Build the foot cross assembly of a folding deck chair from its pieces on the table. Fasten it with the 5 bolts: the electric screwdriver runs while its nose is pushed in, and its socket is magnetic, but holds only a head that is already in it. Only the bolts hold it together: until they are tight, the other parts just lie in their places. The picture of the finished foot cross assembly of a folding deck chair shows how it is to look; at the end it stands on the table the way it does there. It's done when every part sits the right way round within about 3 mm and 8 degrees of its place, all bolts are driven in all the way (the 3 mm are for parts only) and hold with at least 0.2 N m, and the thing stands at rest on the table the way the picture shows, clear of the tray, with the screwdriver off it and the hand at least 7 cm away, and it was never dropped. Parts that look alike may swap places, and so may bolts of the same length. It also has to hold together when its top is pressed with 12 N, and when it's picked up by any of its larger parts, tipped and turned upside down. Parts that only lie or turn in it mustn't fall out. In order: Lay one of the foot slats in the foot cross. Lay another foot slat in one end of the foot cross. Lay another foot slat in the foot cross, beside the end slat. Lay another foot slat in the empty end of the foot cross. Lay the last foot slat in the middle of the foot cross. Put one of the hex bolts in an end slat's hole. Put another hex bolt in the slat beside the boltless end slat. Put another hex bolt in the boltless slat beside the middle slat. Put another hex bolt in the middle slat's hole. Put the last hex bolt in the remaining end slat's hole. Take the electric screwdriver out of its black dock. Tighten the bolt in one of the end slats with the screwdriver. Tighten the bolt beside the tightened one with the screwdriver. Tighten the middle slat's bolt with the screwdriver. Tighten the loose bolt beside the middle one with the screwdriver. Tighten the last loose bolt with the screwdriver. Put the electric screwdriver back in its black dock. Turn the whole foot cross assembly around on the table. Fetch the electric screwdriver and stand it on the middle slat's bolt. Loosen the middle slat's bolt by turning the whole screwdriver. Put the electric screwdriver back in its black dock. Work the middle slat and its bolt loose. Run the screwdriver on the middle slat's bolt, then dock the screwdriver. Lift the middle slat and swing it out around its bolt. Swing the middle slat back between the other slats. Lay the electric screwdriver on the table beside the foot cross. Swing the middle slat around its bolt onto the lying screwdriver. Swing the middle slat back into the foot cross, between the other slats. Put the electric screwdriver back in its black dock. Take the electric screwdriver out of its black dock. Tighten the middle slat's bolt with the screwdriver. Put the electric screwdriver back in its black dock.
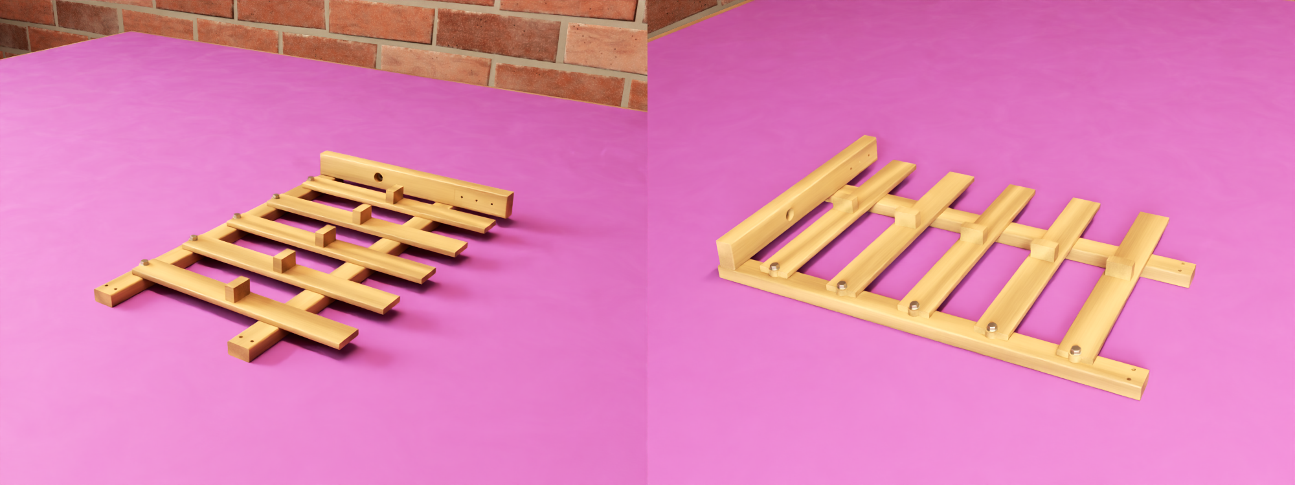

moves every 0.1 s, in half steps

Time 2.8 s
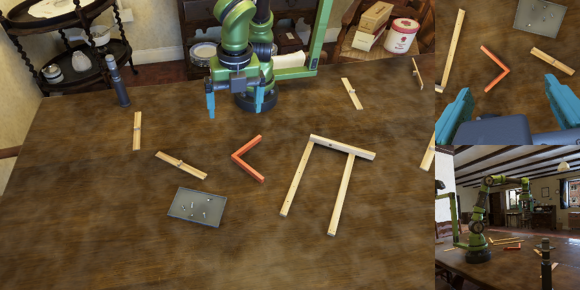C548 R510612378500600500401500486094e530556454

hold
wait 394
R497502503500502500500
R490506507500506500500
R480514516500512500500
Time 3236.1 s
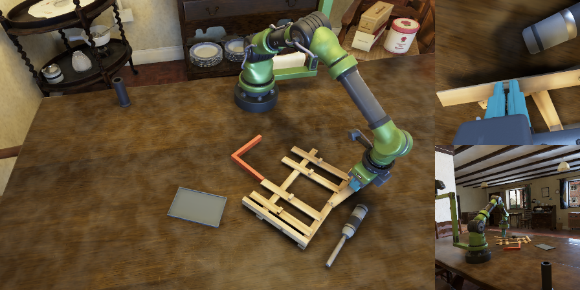C548 R596677370500598517416510447007e557586417

R506500492499514501500
R504502493499510501500
R503502494499506501500
R503500497499504501500
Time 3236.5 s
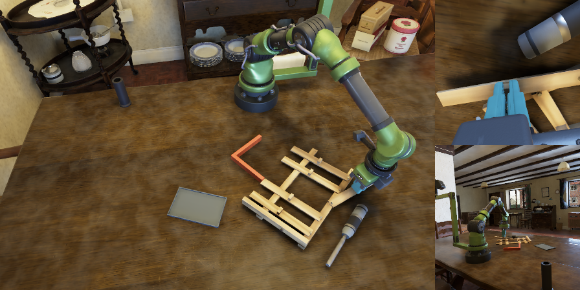C548 R597677368500599516411508454007e558587417

hold
R500500500500502500500
R500500500
hold
R500500500
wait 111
R501498499500502500500
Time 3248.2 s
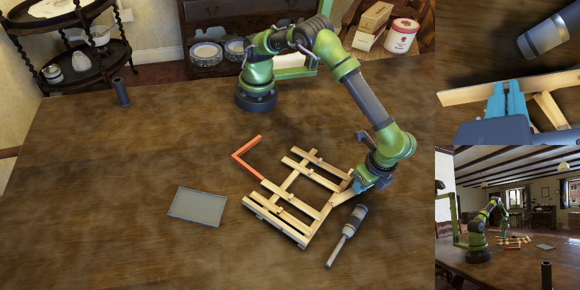C548 R598677368500599516411508456007e558587417

R502498496499504499500
R502496496497506500500
R503494494497508500500
R503494494496510498500
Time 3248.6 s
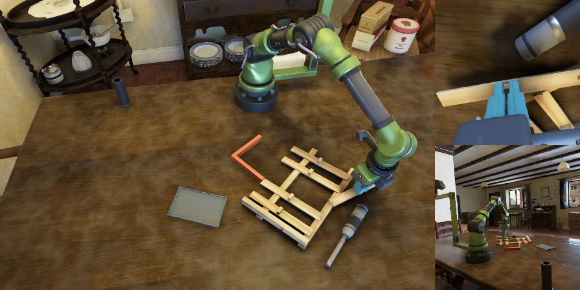C548 R598676367502599514408507461007e558587417

R502494493496510498500
R502494493497508500500
R502494493497508500500
R502494493494510500500
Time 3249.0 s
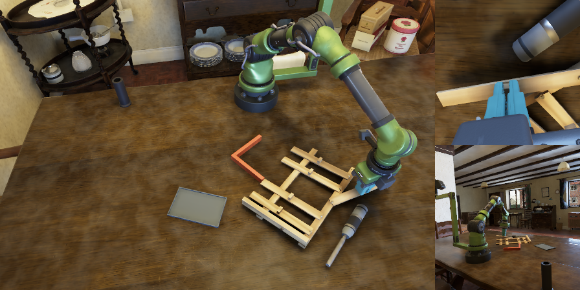C548 R599675365504599512406507467007e558586418

R503494492494512500500
R503494492497512500500
R502496493497512500500
R502496493496510498500
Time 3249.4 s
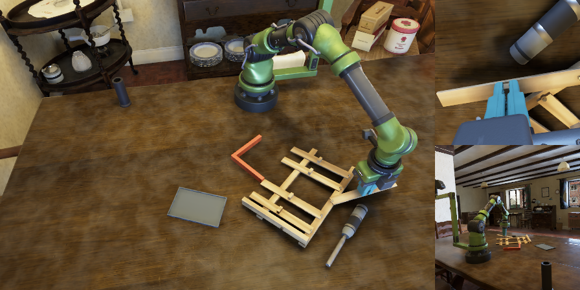C548 R599674363505600508403507475007e558585419

R500494494496510498500
R499494496499508499500
R500498497500506500500
hold
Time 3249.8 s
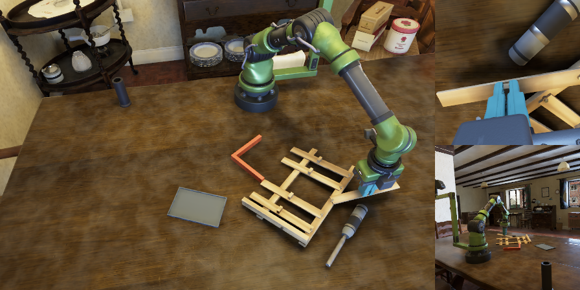C548 R599674362506600506402508480007e558584419

hold
hold
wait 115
R499498499500502500500
R500498494500508500500
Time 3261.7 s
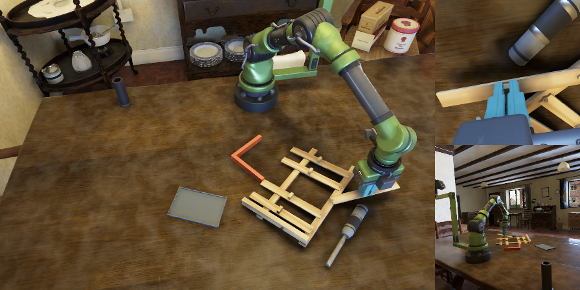C548 R599674362507600507402508481007e558584419

R502500490500514500500
R502500487499516501500
R500500486499518501500
R501500483500520500500
